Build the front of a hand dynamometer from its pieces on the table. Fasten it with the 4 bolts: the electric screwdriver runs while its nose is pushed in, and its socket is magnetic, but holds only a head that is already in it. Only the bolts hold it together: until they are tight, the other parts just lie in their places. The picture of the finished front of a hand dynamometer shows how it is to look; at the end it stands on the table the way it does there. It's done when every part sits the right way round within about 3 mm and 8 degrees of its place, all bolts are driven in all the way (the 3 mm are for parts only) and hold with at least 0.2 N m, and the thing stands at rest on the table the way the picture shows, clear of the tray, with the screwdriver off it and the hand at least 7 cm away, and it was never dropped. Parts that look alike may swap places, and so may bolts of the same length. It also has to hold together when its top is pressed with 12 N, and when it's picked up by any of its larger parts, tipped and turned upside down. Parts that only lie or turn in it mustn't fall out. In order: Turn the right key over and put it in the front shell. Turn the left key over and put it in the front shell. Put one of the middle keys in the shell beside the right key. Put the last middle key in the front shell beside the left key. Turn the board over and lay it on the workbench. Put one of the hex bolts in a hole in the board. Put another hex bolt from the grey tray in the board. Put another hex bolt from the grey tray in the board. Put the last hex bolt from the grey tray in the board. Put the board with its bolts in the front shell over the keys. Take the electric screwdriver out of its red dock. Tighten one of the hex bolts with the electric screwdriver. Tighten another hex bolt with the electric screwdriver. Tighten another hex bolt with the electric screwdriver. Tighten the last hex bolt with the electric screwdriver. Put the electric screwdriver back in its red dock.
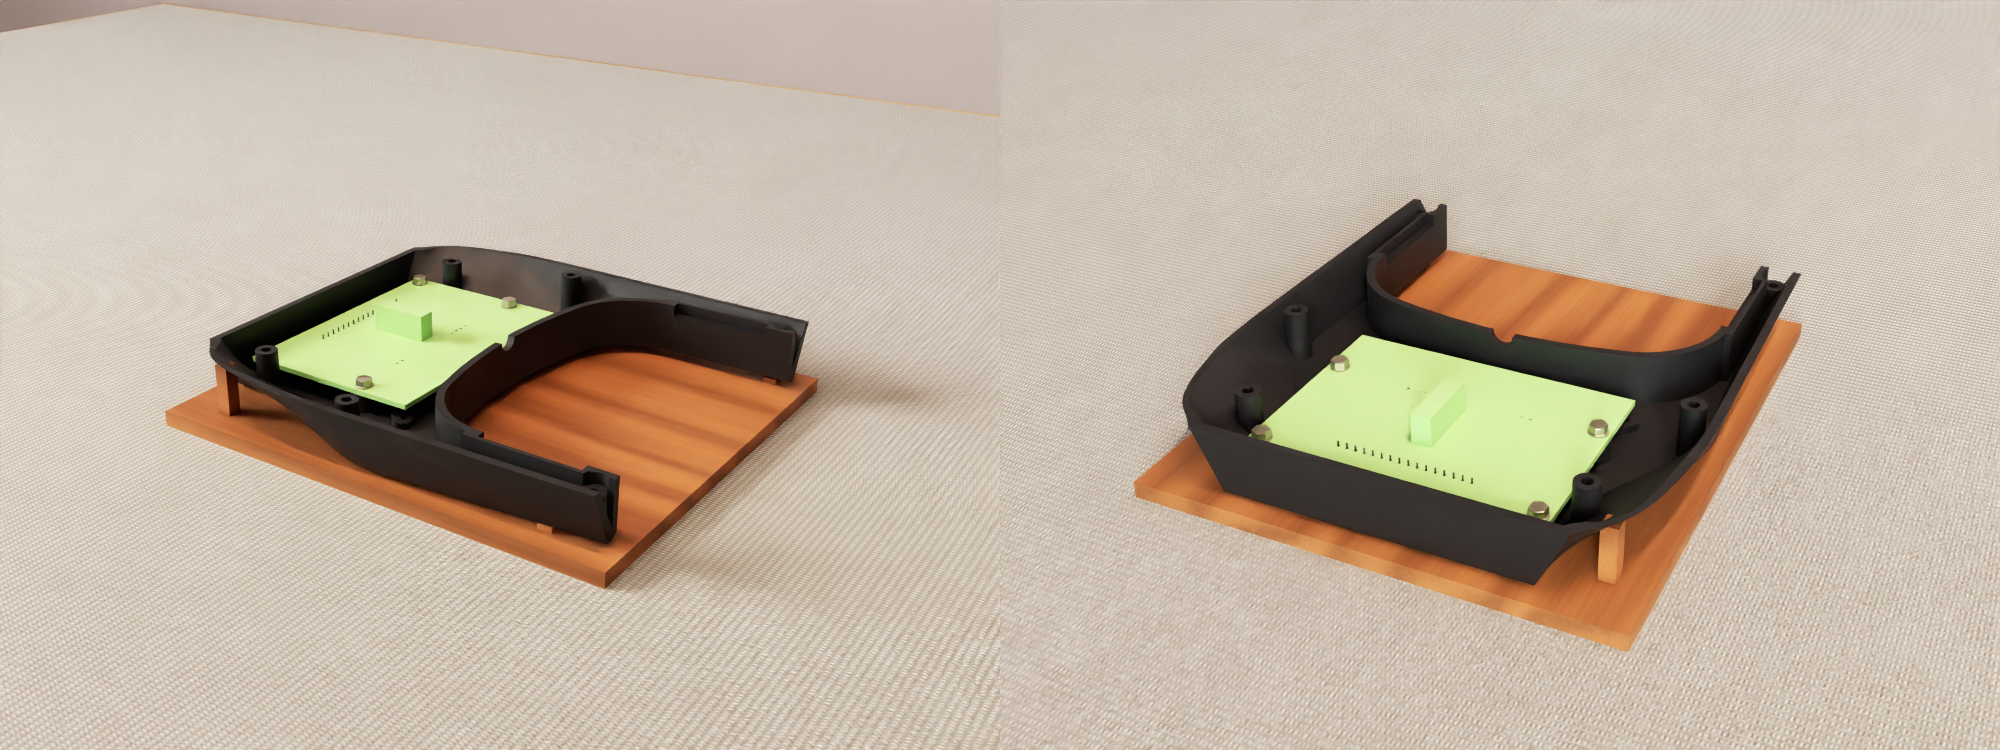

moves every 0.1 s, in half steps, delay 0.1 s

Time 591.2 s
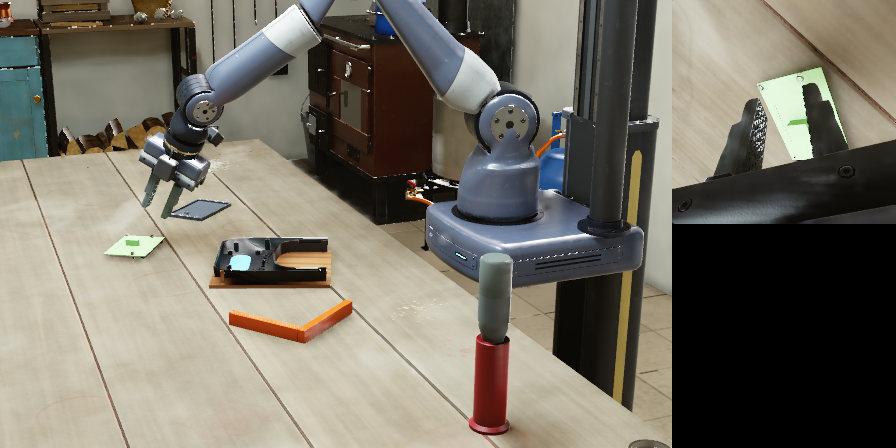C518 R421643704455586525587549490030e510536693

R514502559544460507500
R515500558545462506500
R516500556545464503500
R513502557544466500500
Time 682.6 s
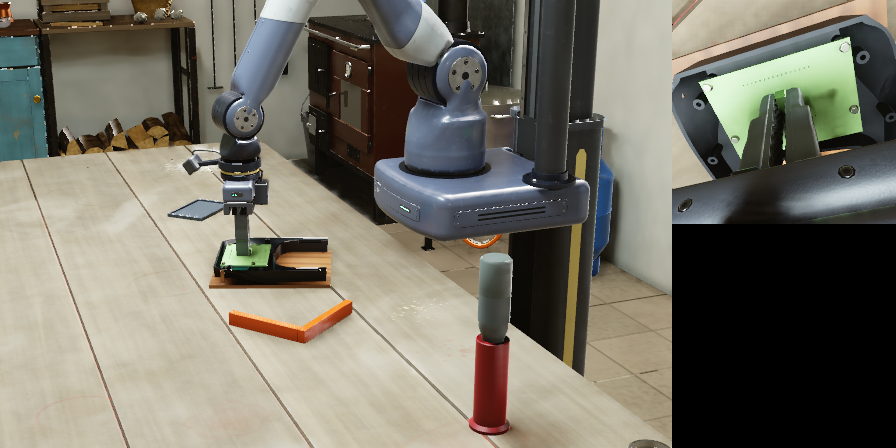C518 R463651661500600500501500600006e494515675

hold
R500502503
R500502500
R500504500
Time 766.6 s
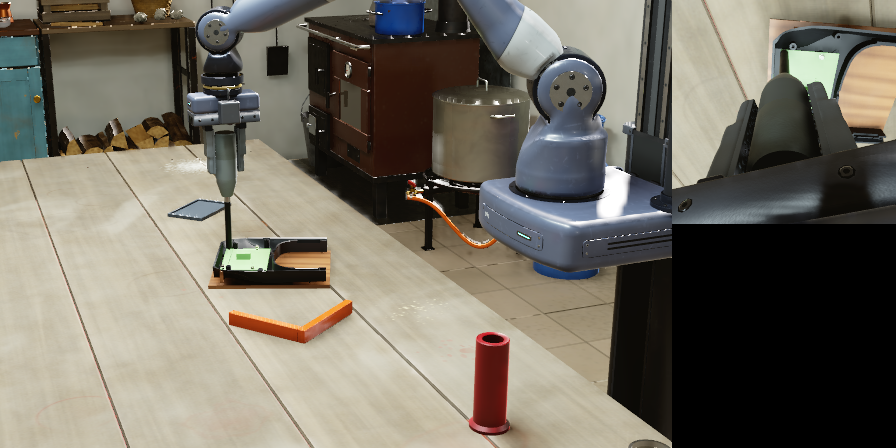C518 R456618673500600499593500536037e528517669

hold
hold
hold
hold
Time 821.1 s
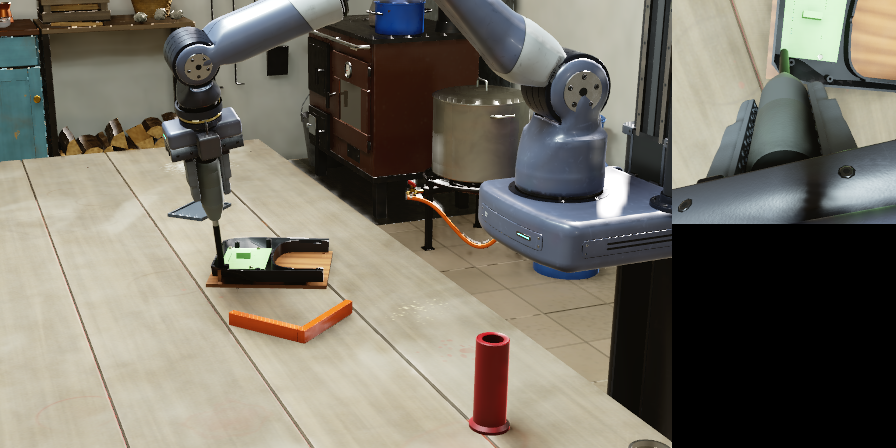C518 R453619639505594533593483532037e522529642

R499504484512500497500
R501502491507500498500
R501496498
R502490501
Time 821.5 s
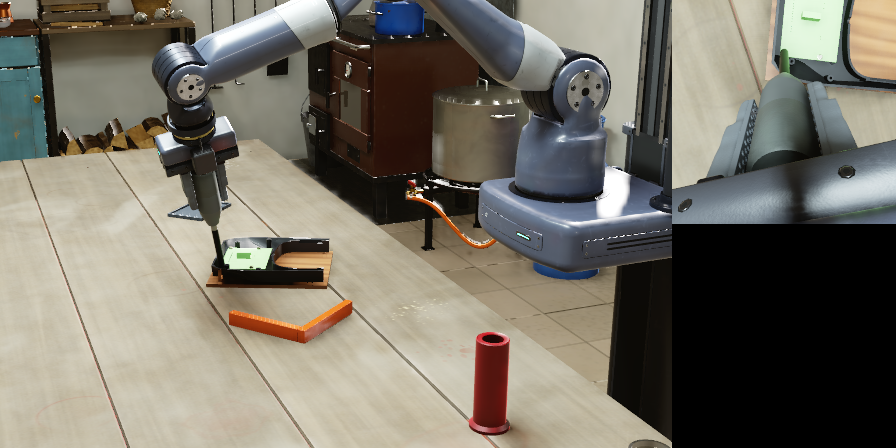C518 R453620636507591542593478531037e521533638

R502482501
R504476495
R509474491500498500500
R521472478498494499500
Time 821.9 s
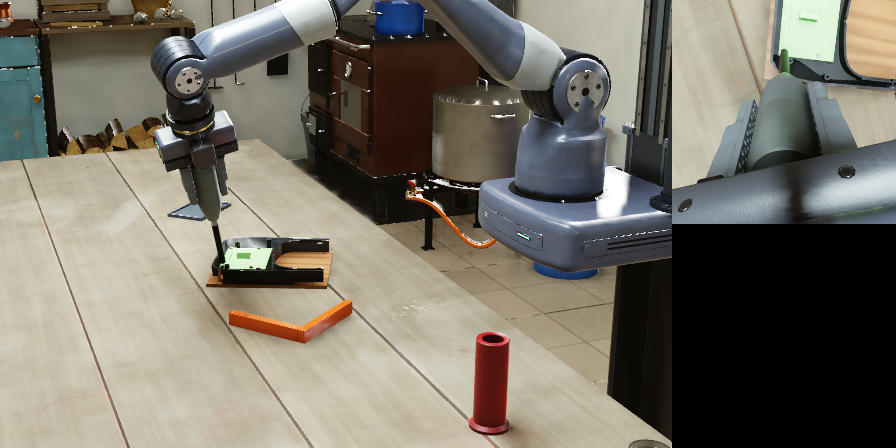C518 R453617635508591541593478531037e522531638

R534470463495490496500
R549470444494486495500
R560472432492482494500
R567476425490480493500
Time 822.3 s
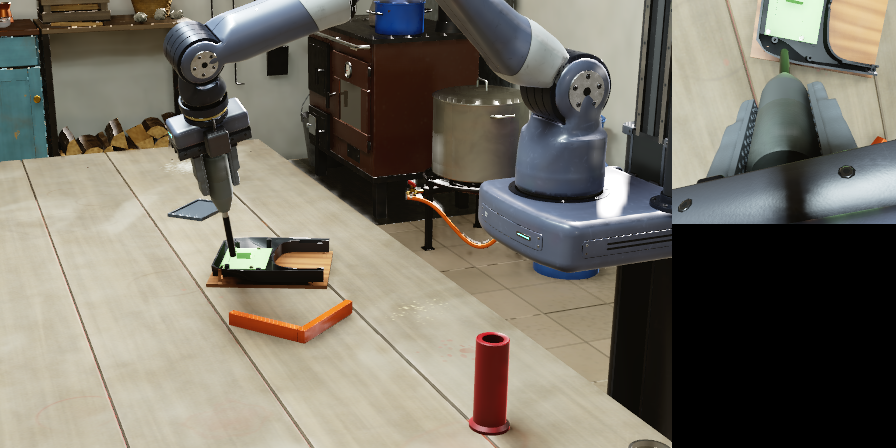C518 R461611625507592538589477540037e530523635

R567480425489480495500
R567482422489480495500
R569480422489480495500
R569480422489480495500
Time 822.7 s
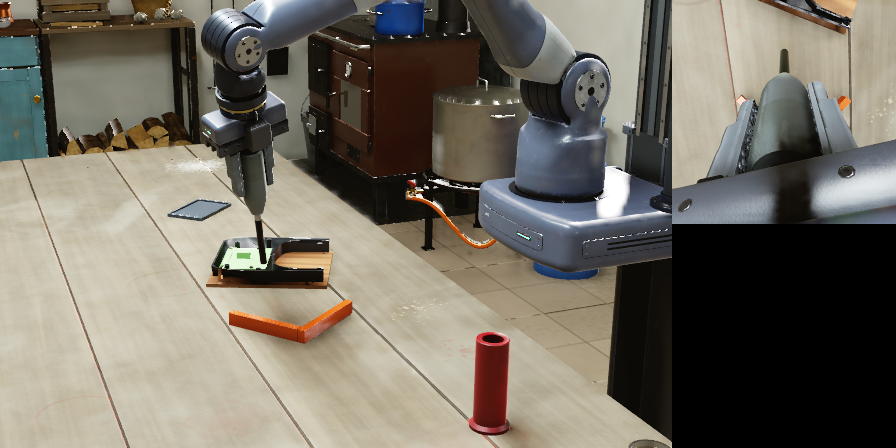C518 R476607608505595532580477555037e540516630

R567482422489480495500
R567482422489480495500
R564480430491480496500
R565478431491480496500
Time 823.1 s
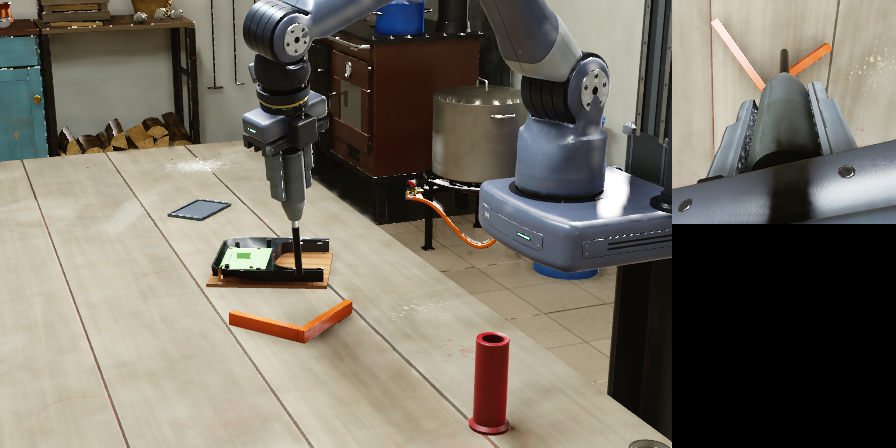C518 R492603589504597524569480570037e548512626

R565480431491480496500
R568480428490480497500
R568480424490480497500
R571482423490480497500
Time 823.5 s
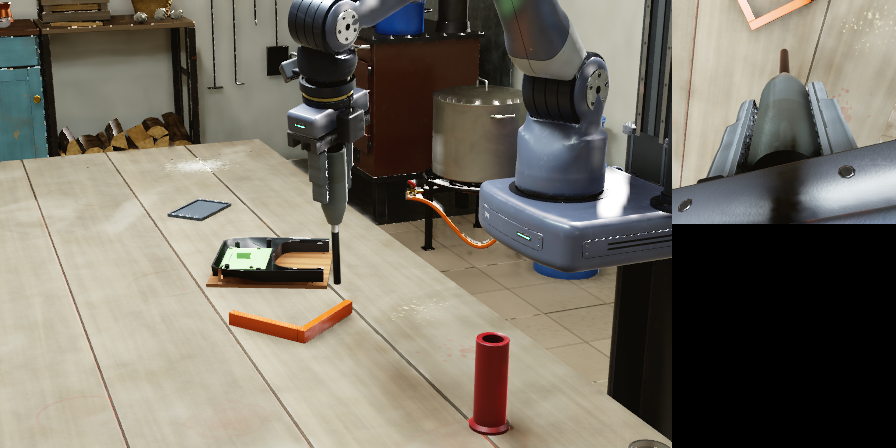C518 R504600575503598519558483580037e556510622

R571480423490478497500
R570478425490478497500
R566478427491480499500
R565478428491480499500
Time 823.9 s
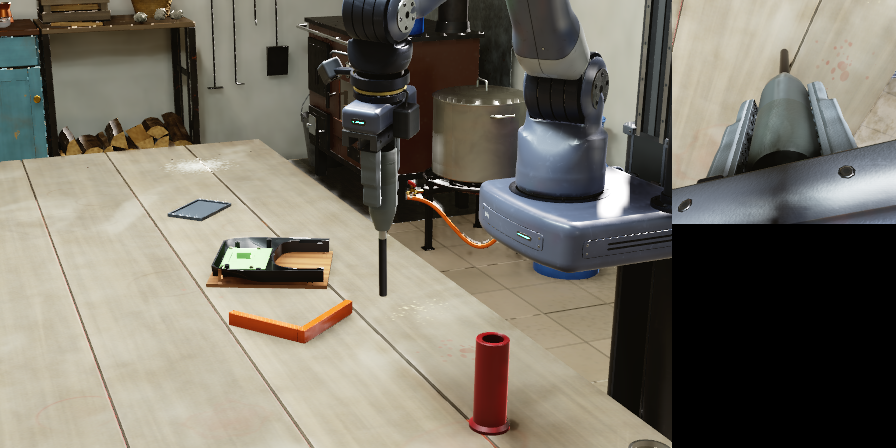C518 R519596558502599512544488589037e563510617

R565476431490478500500
R568476431490478500500
R569480426490480500500
R565484428491480499500
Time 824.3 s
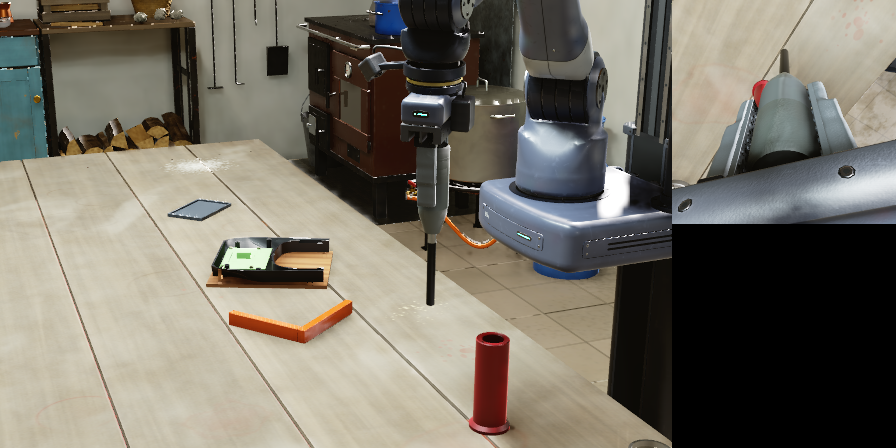C518 R536592539500600505528495596037e569512611

R558482434491482499500
R544484450493486500500
R531488468494490501500
R516492485
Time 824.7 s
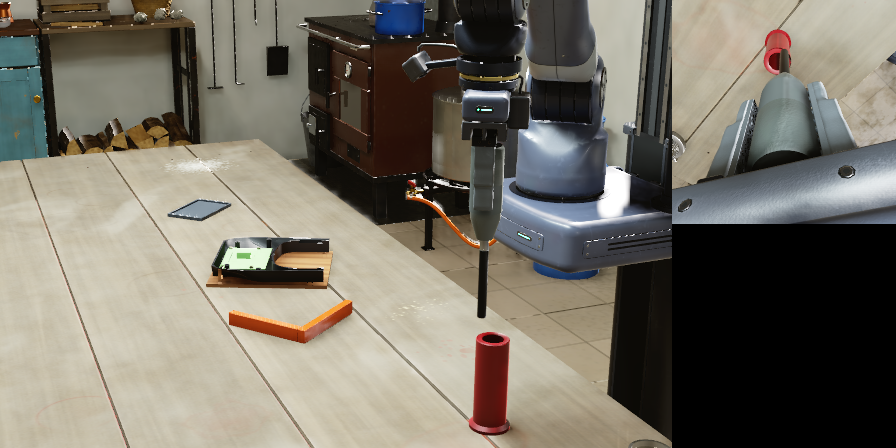C518 R545589528500600501517499598037e573515606

R506494495
R502496501
hold
hold
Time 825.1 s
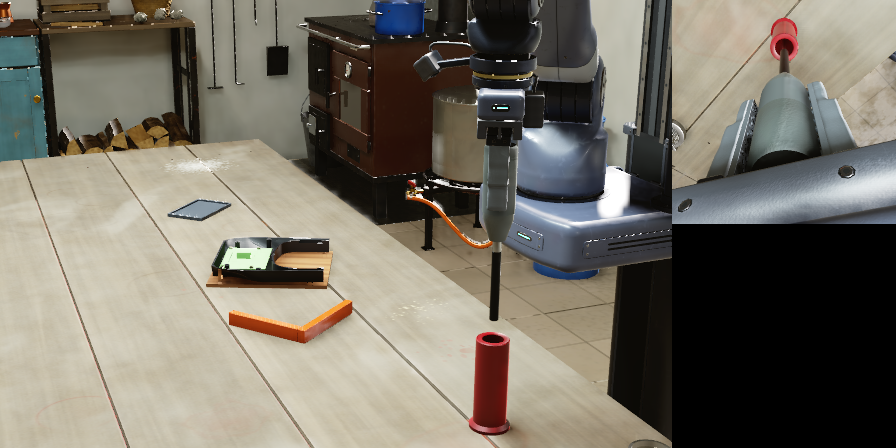C518 R546589527500600500516500599037e573515606

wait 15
R500498503
R500502503
R500508503
R500514503
R499520502
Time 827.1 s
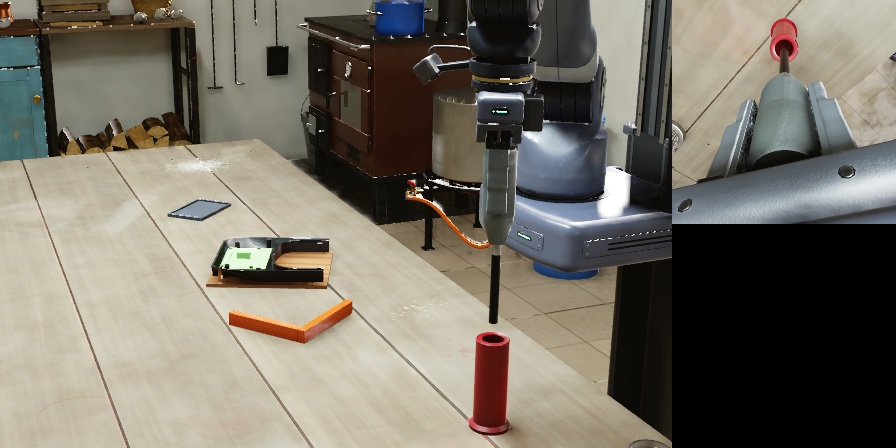C518 R546591527500600500516500599037e573515605

R499524502
R500526500
R503530500
R503536500
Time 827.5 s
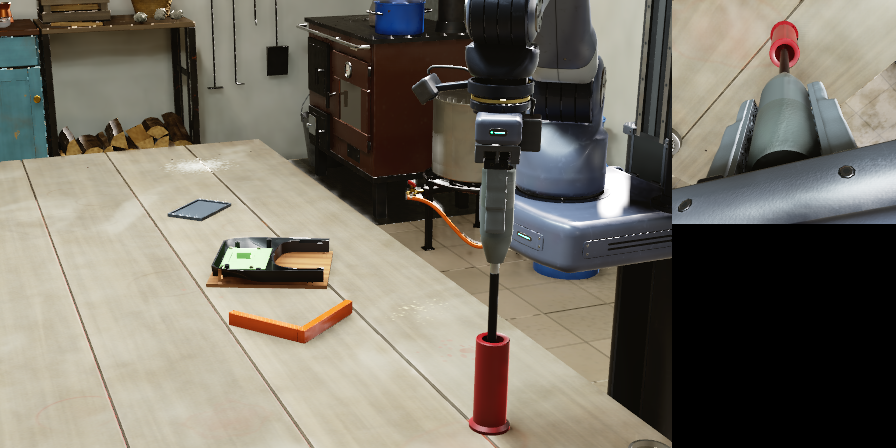C518 R546597526500600500516500599037e572517604

R502542501
R502548501
R502554501
R503556502
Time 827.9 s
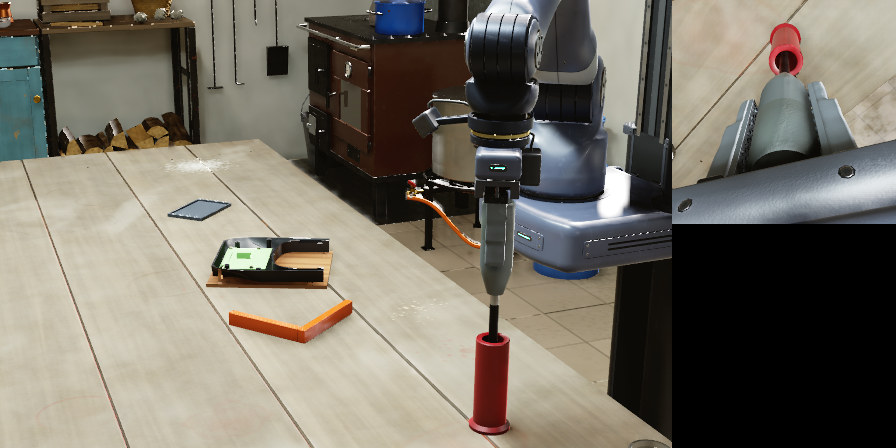C518 R546610526500600500517500599037e572520601

R503550502
R500542503
R500528503
R500518503
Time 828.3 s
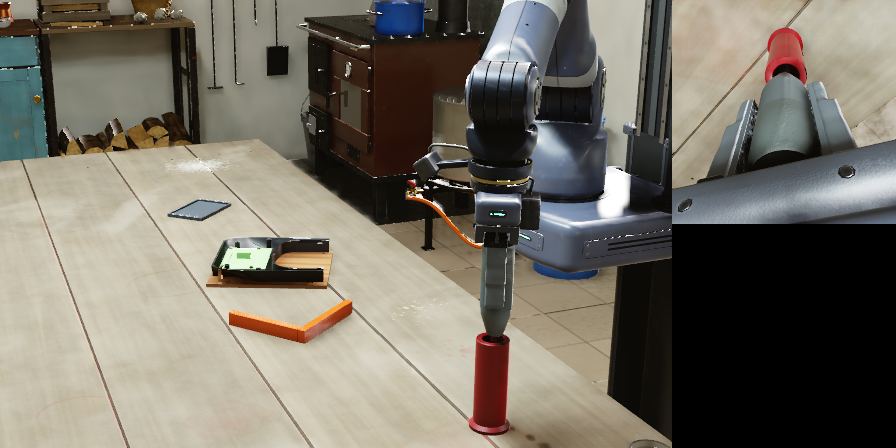C518 R547619526500600500517500599037e571523598

R500508503
R502504501
R502500501
hold
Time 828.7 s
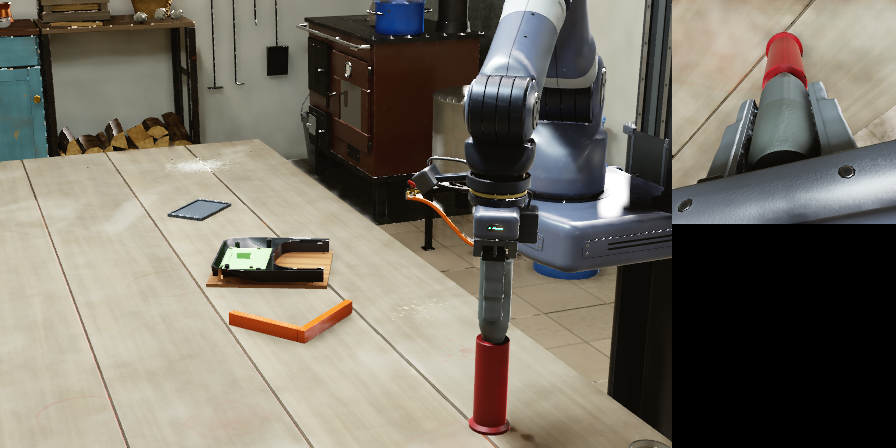C518 R546621526500600500517500599037e571524598

hold
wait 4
R503500500498498499523
hold
hold
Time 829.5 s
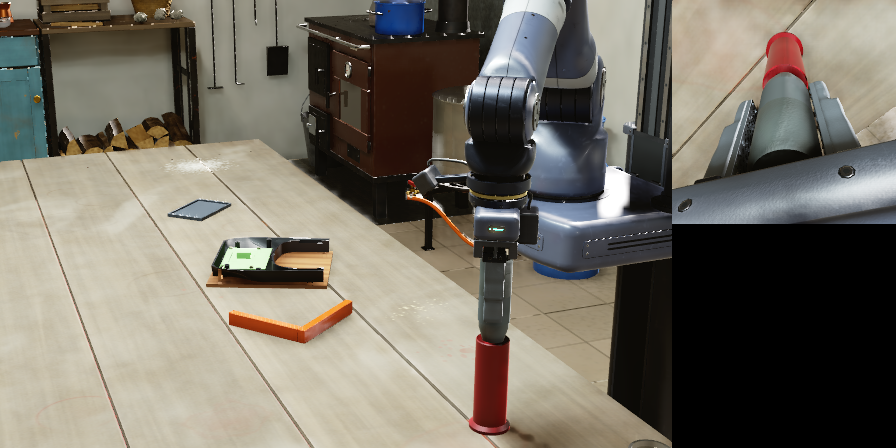C518 R547622526500600500516500599053e571524597

hold
hold
hold
R500494503
R498484503
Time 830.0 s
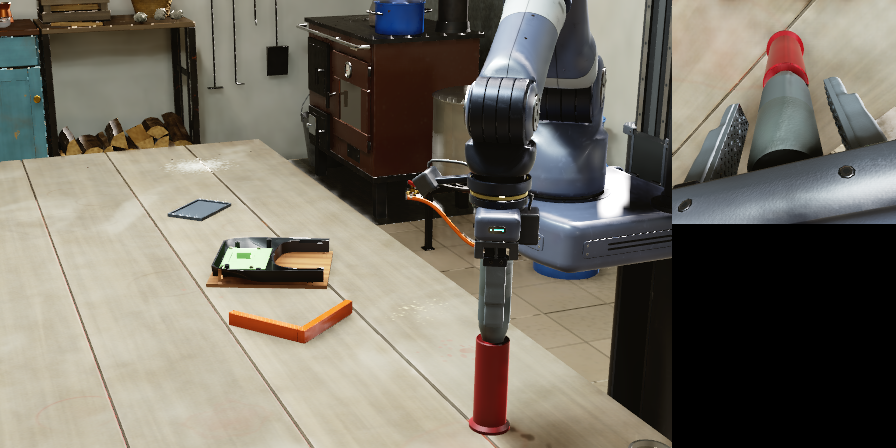C518 R547621526500600500516500599060e571524598

R498472503
R500458503
R500448503
R502434504
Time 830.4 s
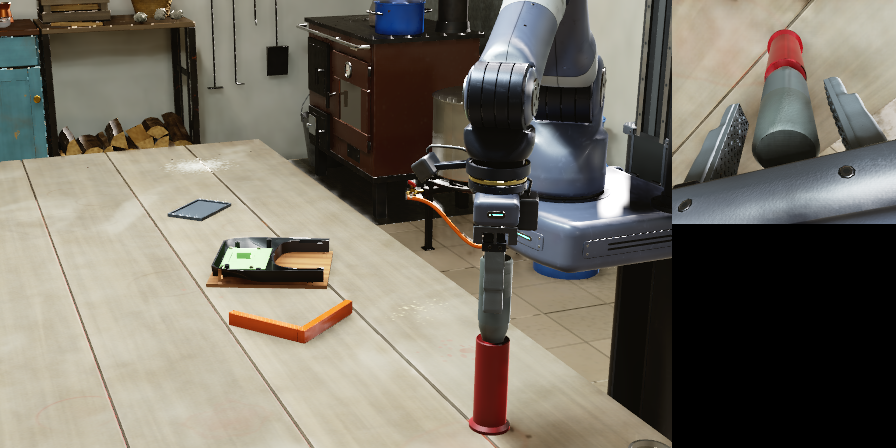C518 R546613526500600500516500599060e571521600

R502430504
R502438504
R499452504
R499466502
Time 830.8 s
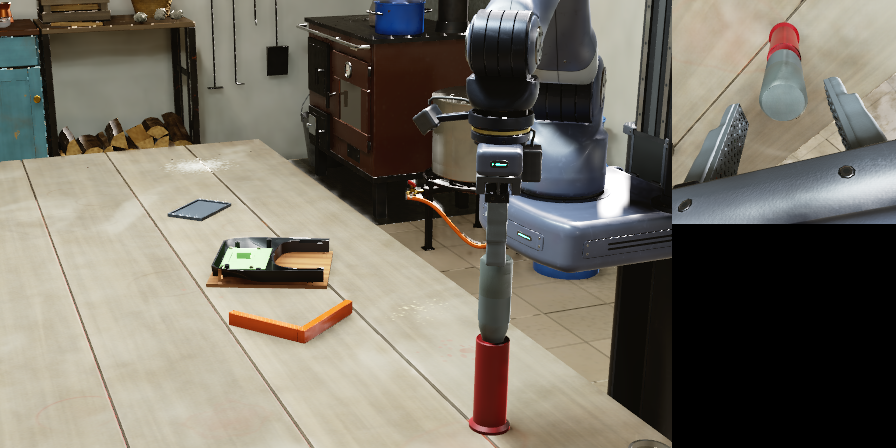C518 R547600527500600500516500599060e572517604

R499478502
hold
hold
hold
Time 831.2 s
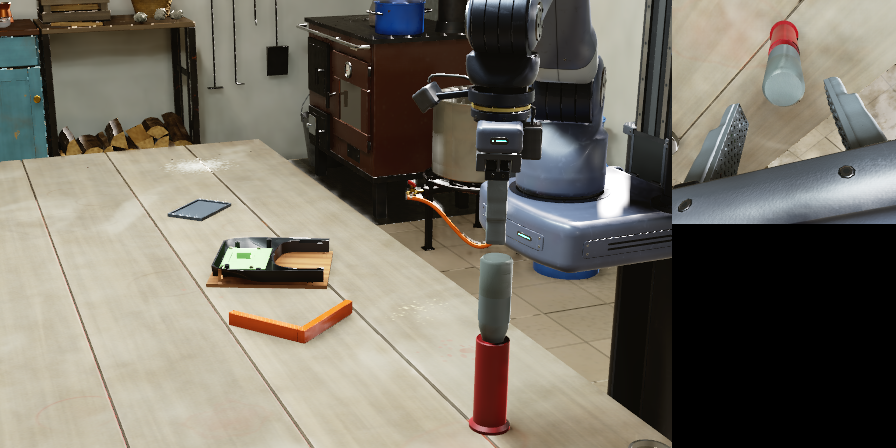C518 R546598527500600500516500599060e573517604

hold
hold
hold
hold
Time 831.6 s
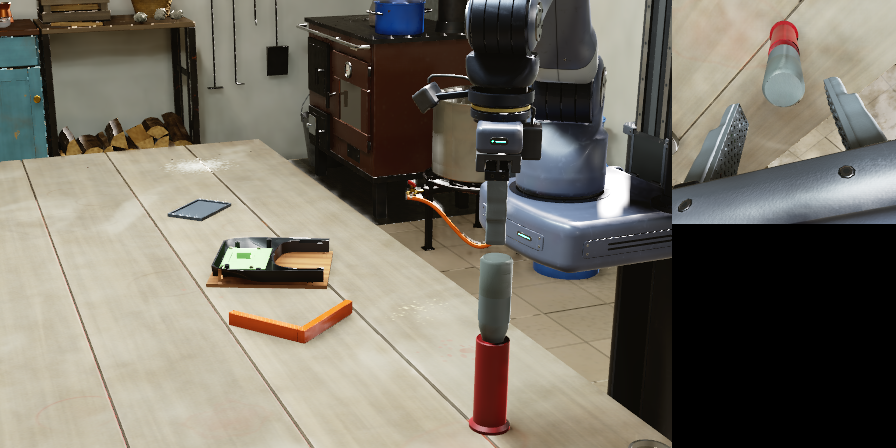C518 R546598527500600500516500599060e573517604

hold
hold
hold
hold
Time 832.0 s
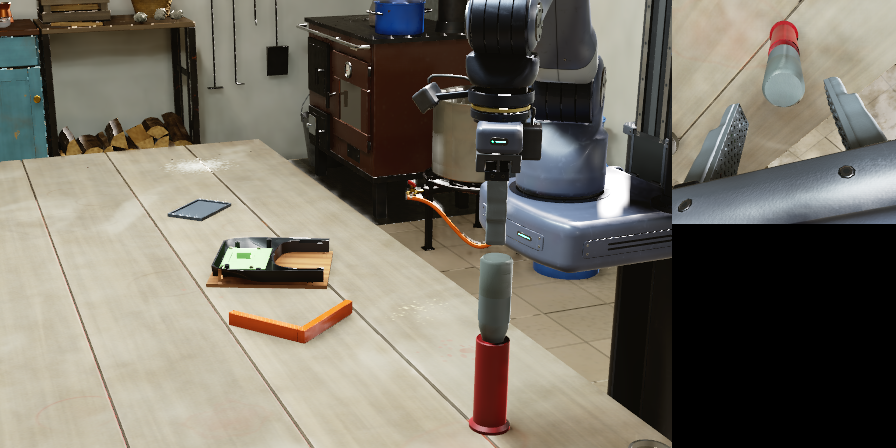C518 R546598527500600500516500599060e573517604

done
